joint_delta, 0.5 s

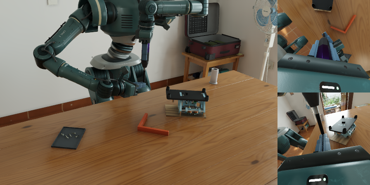R joints 30 59 -58 100 -31 58 -104, 361 -122 139, -12 98 -14, 99 12 0, 2. L joints 100 -4 -87 88 -80 93 139, 360 -113 273, 0 0 -100, 73 -68 0, 32. Torso joints 394. Base. Camera 1435 -905 688, -74 53 -40, 57 82 4

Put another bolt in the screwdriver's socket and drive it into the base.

R498501502497503504496508 L500500500500500500500468 B500500500
